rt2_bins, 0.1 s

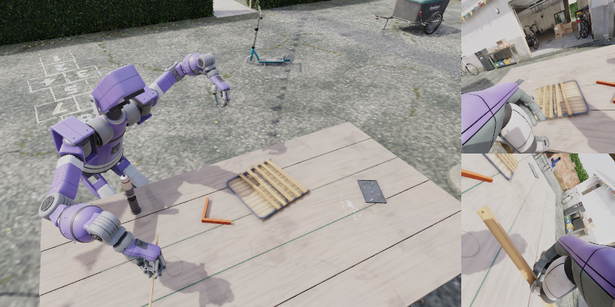R 676 -426 182, 26 -31 -91, 77 64 0, 1, tips 16 41 122, 23 57 124, 7 57 124, -10 43 56. L 430 390 312, 7 -23 -97, -99 8 -9, 24, tips 15 -27 124, 24 -66 125, 7 -67 125, -10 -40 66. Base. Camera 1127 -690 1063, -39 66 -64, 87 50 -1

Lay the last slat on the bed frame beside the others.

0 131 141 137 127 128 132 254 128 128 128 128 128 128 128 128 128 128 128 128 128 128 128 128 128 128 192 128 128 128 128 128 128 128 128 128 128 128 128 128 128 128
